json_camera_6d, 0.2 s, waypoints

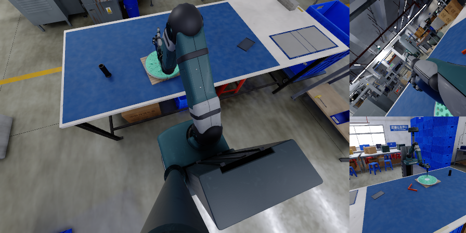R -157 -479 723, -86 -50 12, 51 -80 33, 0, tips 65 95 80, 22 45 78, 5 45 78. Base. Camera 733, 0 -36 -93
{"arm": {"position": [-0.157, -0.479, 0.723], "rotation": [0.063, -0.346, -0.936, 0.507, -0.797, 0.329], "gripper": 0.000, "thumb": [0.065, 0.095, 0.080], "index": [0.022, 0.045, 0.078], "middle": [0.005, 0.045, 0.078]}, "base": [0.000, 0.000, 0.000]}

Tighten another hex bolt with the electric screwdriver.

{"arm": {"position": [-0.157, -0.477, 0.727], "rotation": [0.060, -0.347, -0.936, 0.506, -0.797, 0.329], "gripper": 0.000, "thumb": [0.063, 0.096, 0.080], "index": [0.022, 0.044, 0.072], "middle": [0.005, 0.045, 0.073]}, "base": [0.000, 0.000, 0.000]}
